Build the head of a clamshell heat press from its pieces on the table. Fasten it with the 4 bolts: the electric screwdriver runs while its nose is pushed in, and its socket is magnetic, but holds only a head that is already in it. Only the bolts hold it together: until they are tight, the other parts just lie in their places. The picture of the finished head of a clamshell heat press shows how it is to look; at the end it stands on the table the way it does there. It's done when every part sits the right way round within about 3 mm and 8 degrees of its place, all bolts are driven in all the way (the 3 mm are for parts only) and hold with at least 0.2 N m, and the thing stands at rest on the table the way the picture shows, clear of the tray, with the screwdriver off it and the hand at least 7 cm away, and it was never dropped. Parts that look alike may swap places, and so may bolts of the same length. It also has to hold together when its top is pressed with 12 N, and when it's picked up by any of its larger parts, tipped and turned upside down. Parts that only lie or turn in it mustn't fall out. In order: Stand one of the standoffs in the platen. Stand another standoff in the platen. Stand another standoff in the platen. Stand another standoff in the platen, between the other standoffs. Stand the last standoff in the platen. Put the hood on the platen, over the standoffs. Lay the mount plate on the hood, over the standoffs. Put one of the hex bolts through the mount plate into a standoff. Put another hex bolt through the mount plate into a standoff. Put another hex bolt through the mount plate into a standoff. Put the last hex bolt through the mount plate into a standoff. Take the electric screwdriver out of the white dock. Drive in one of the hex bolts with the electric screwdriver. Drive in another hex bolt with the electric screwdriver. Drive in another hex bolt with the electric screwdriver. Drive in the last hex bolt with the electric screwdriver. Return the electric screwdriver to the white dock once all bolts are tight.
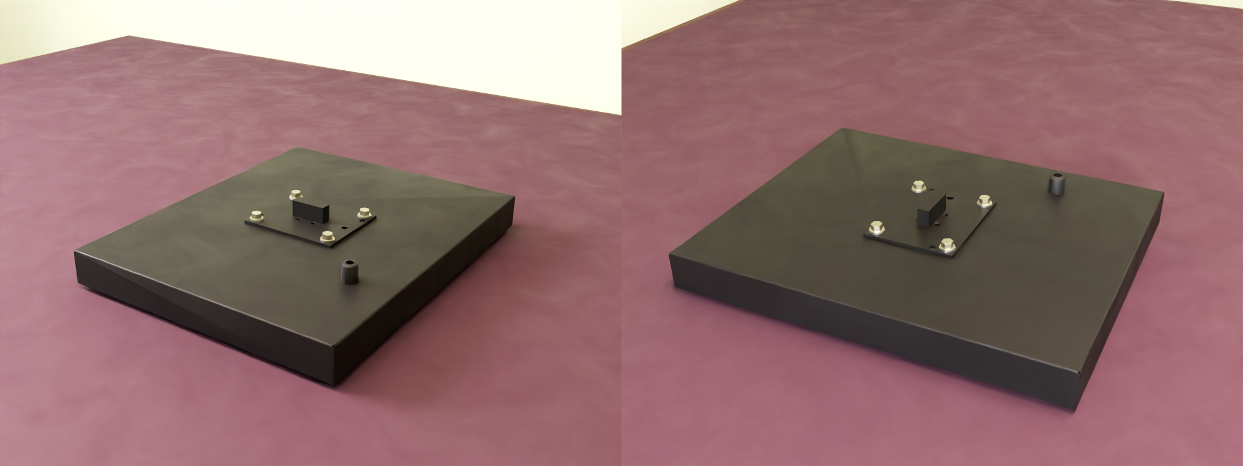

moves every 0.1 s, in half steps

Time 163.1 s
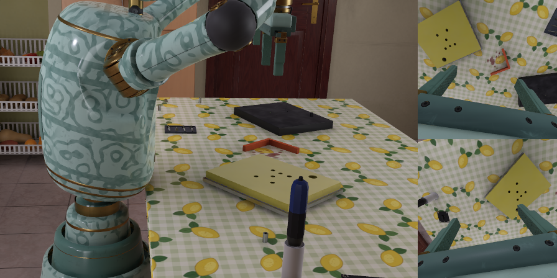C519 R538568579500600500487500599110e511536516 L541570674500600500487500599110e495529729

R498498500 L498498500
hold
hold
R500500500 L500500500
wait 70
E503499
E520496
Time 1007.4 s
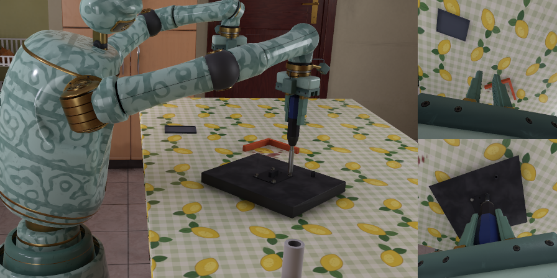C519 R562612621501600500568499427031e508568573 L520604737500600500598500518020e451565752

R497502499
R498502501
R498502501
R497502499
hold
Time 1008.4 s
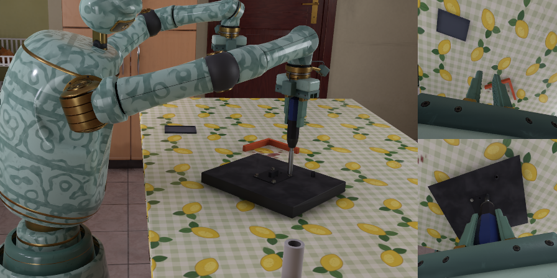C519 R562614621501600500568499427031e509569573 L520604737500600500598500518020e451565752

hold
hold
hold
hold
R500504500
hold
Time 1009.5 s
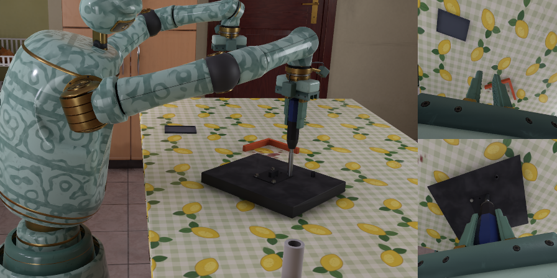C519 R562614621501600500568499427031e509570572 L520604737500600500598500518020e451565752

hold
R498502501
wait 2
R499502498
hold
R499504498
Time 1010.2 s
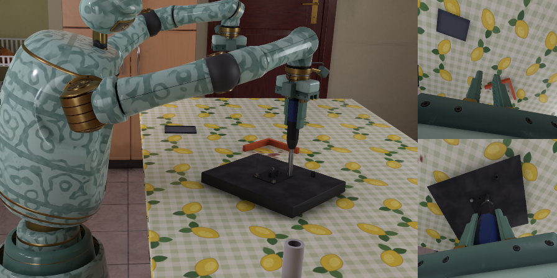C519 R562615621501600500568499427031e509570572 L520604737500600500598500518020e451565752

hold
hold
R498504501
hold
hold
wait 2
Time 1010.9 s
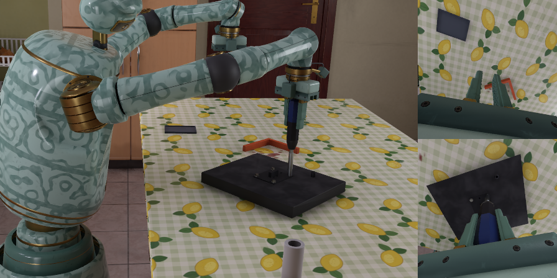C519 R562615621500600499568499427030e509570573 L520604737500600500598500518020e451565752

R501504502
hold
hold
hold
R500504500
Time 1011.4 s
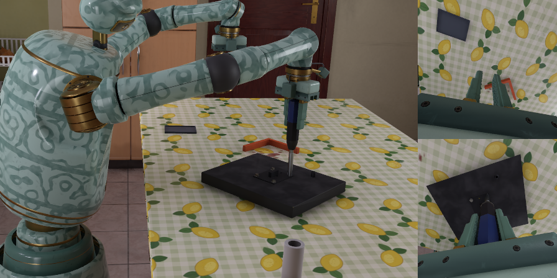C519 R562615621500600499569499427032e509570573 L520604737500600500598500518020e451565752

R500504500502502499490
R500506500502502499490
R500506500502500499490
hold
hold
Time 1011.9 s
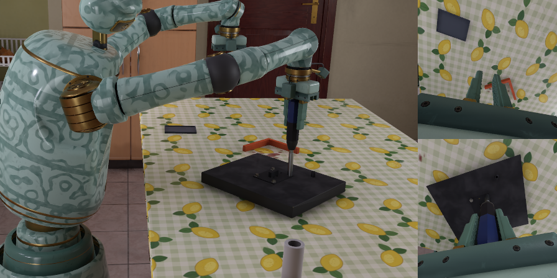C519 R562615621501600500568499427033e509570572 L520604737500600500598500518020e451565752

hold
R500508500
R500506500
hold
hold
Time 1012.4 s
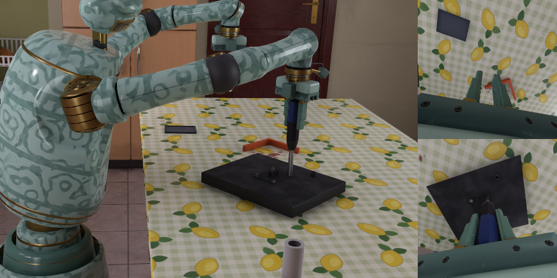C519 R562615621501600500568500427031e509570572 L520604737500600500598500518020e451565752

hold
hold
hold
hold
R500506500
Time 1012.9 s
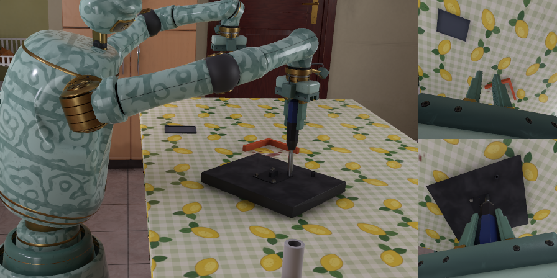C519 R562615621501600500568499427031e509570572 L520604737500600500598500518020e451565752

hold
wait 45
R500504500
R500498500
R500490500
R500480500
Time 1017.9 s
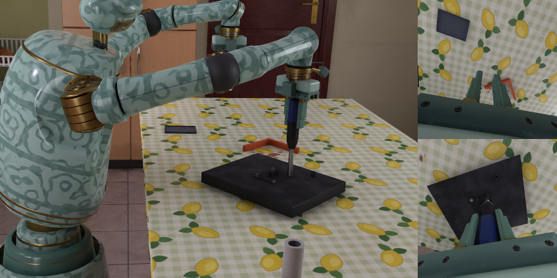C519 R562614621500600499568499427031e509570572 L520604737500600500598500518020e451565752

R497468499
R486456498
R469458495
R445472487
R422486483e497498426
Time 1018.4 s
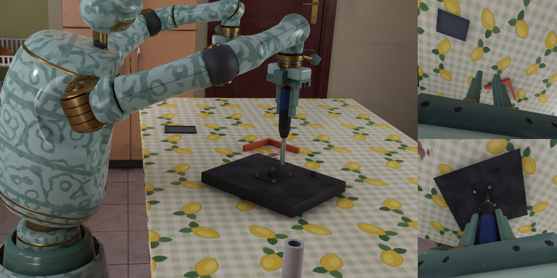C519 R553606619501600500568499427031e507564567 L520604737500600500598500518020e451565752

R418494483
R426496485
R441506489
R458510492
R475512495
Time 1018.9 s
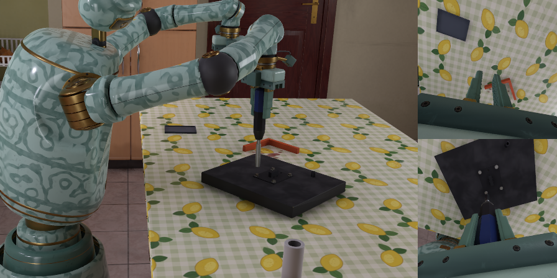C519 R538607616501600500568499427031e506566552 L520604737500600500598500518020e451564752

R488510499
R496506502
R500500500
hold
hold
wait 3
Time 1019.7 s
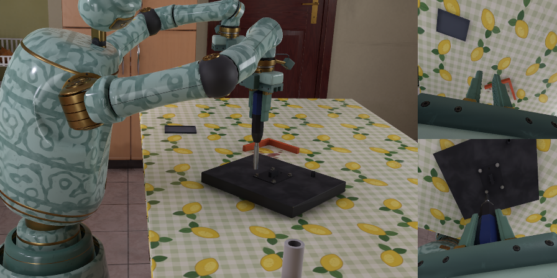C519 R537609616501600500568500427031e506568552 L520604737500600500598500518020e451564752

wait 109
R499500503
R501504506
R504504507
R505502506
R504502503
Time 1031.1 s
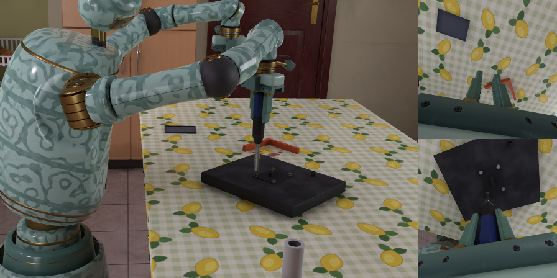C519 R538610617500600500568500427031e507568553 L520604737500600500598500518020e451564752

R500504500
R497506499
R497504499
R499504498
R500504500
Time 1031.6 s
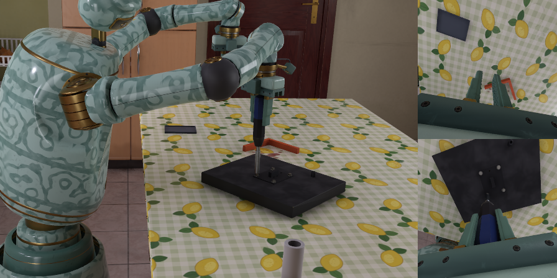C519 R539613617501600500568500427031e507570553 L520604737500600500598500518020e451564752

R498502501
R497500499
R497500499
R497500499
hold
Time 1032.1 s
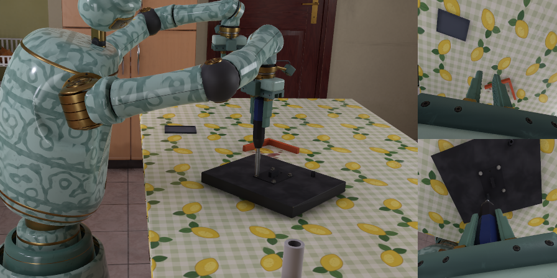C519 R539613617501600500568499427031e507570553 L520604737500600500598500518020e451564752

R498502501
hold
hold
R497502499
hold
hold
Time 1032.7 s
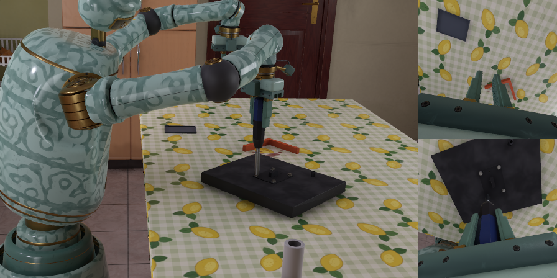C519 R539614618501600500568499427031e507570553 L520604737500600500598500518020e451564752

hold
R500504500
hold
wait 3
R497504499
hold
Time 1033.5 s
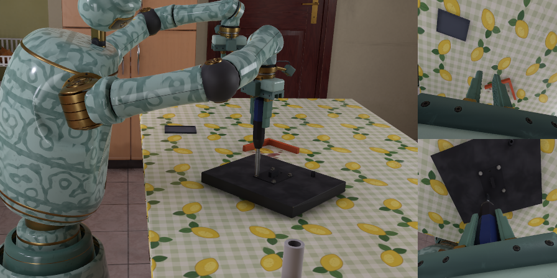C519 R539614618501600500568499427031e507570553 L520604737500600500598500518020e451564752

hold
hold
hold
hold
hold
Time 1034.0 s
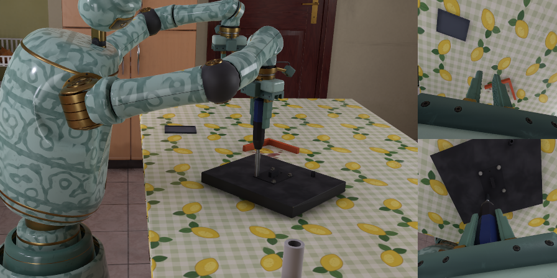C519 R539614618501600500568499427031e507571553 L520604737500600500598500518020e451564752

R498502501
hold
hold
R499502498
R499504498
hold
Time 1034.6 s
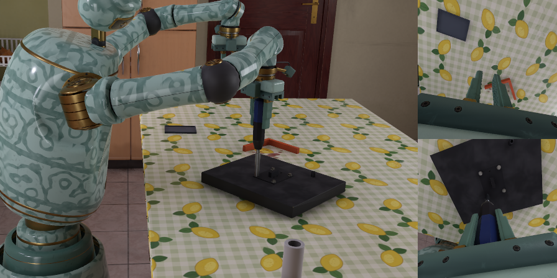C519 R539615617501600500568499427031e507571553 L520604737500600500598500518020e451564752

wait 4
R500504500
hold
hold
R497504499
R497504499500504500500
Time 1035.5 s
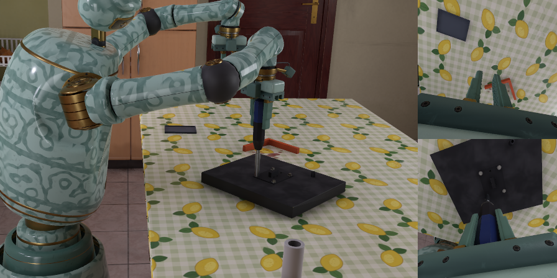C519 R539615618501600500569499427031e507571553 L520604737500600500598500518020e451564752

hold
hold
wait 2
R500506500
hold
hold
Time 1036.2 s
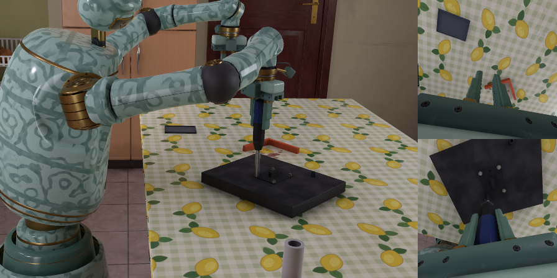C519 R539615618501600500568499427031e508571553 L520604737500600500598500518020e451564752

hold
hold
R499506498
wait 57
R497506499
hold
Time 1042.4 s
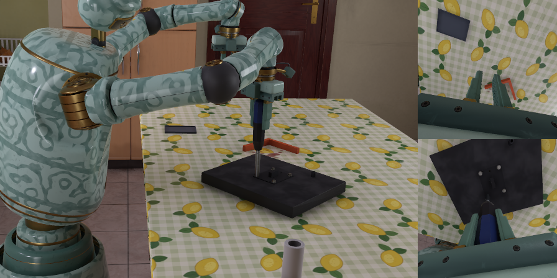C519 R539615618501600500568499427031e508571553 L520604737500600500598500518020e451564752

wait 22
R499504498
R497496499
R497482499
R498462496
R499442485499504503500
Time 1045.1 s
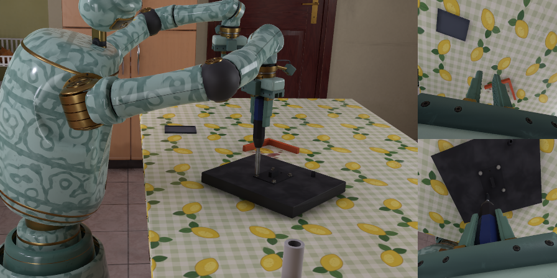C519 R539611617500600500568500427031e507569553 L521604737500600500598500518020e451564752

R499446453500512500500
R503460420500520500500
R507472401500524500500
R506478399500524500500
R506482399500524500500
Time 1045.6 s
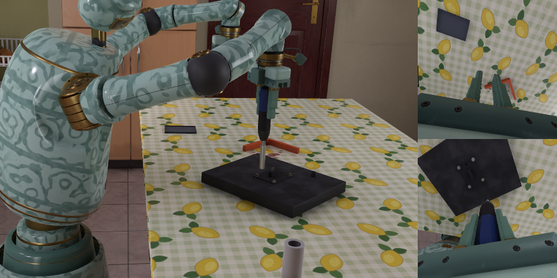C519 R540602599500600500556500417031e501564538 L520604737500600500598500518020e451564752

R505482397498526501500
R505482397498526501500
R505482397500526500500
R506482394499526498500
R506484394497526499500
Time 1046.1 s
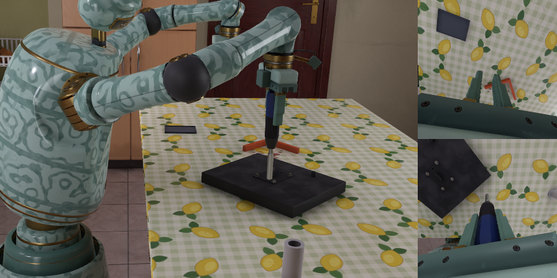C519 R542598569500600500532500405031e490563522 L520604737500600500598500518020e451564752

R504482395498526501500
R504482395500526500500
R506482394499526498500
R506482394498526501500
R505484397498526501500
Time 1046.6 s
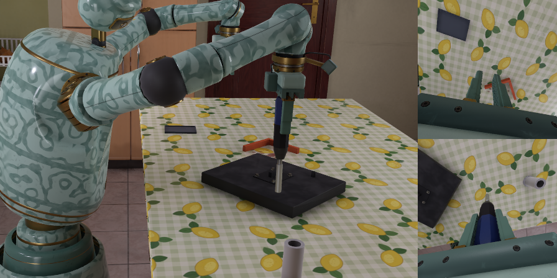C519 R543594540499600500508500400031e481563512 L520604737500600500598500518020e451564752

R506484394499526498500
R505482393499526498500
R504482395498526501500
R505486402497524499490
R506490408497522499500
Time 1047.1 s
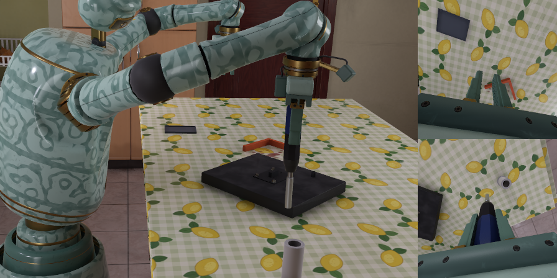C519 R545590512500600500484500401031e477561510 L520604737500600500598500518020e451564752

R505496420497520499500
R504504436497516499500
R502516454498512501500
R501524470498508501500
R499524485
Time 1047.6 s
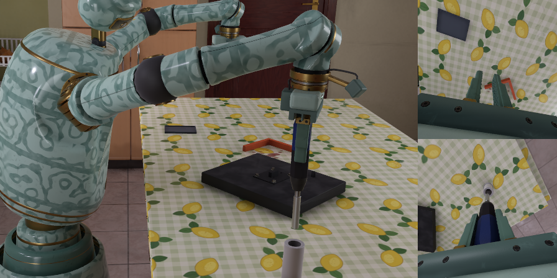C519 R546594496499600500471500404031e479562511 L520604737500600500598500518020e451564752

R497516495
R497506499
hold
hold
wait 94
R498498501
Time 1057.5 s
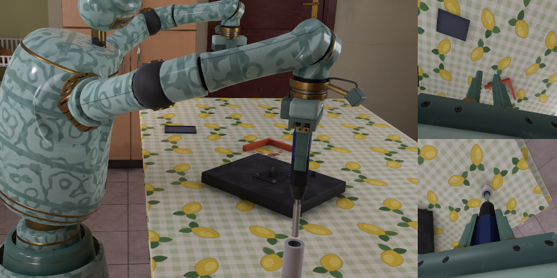C519 R546596496499600499471499404031e479564510 L520604737500600500598500518020e451564752

R498504501
R499514498
R499522498
R498526501
R498526501
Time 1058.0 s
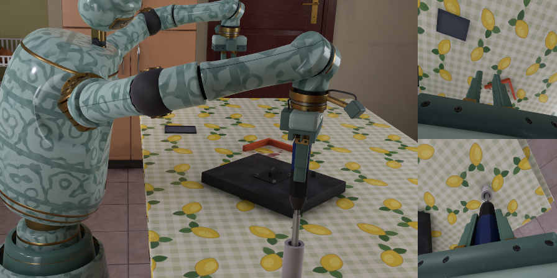C519 R546602495499600499471499404031e478567508 L520604737500600500598500518020e451564752

R498528501
R498534501
R498538501
R498544501
R496544502
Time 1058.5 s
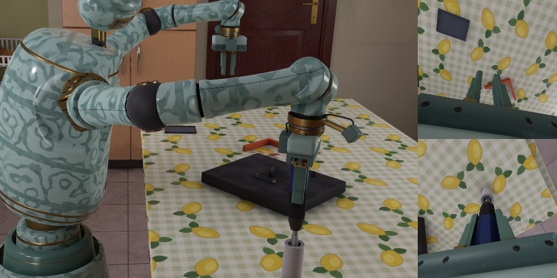C519 R546613496499600499471499404031e476573505 L520604737500600500598500518020e451564752

R498534501
R498522501
R497514499
R497510499
R498512501
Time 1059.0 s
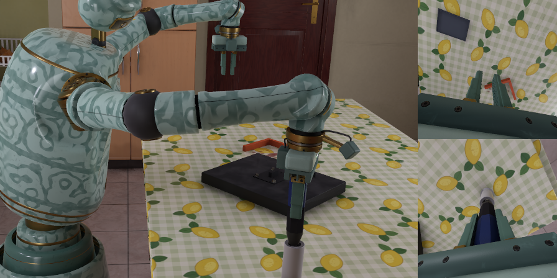C519 R546620495499600499471499404031e475577503 L520604737500600500598500518020e451564752

R498512501
R498508501
R498508501
hold
hold
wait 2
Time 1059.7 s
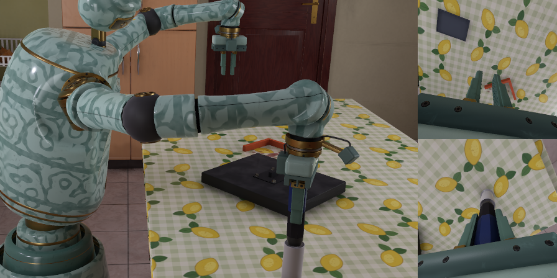C519 R546623496500600499471499404031e475578502 L520604737500600500598500518020e451564752

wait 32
R496504500503500501521
hold
hold
hold
R499500498
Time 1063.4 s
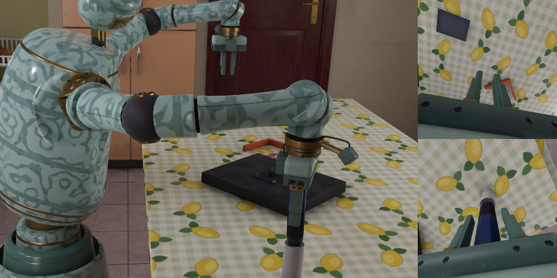C519 R546623496500600500471500404052e475578502 L520604737500600500598500518020e451564752

R499492498
R497476499498500501507
R497454499
R498434501500500500512
R498422501
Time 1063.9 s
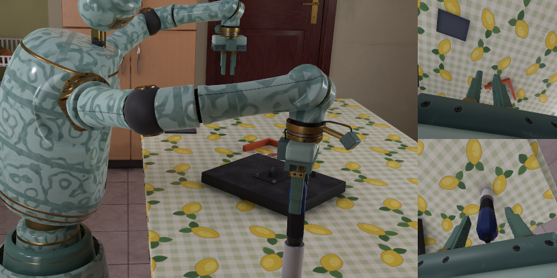C519 R546614496500600500471500404065e476574504 L520604737500600500598500518020e451564752

R500418500500500500504
R498428501
R498444501
R499464498
R500480500
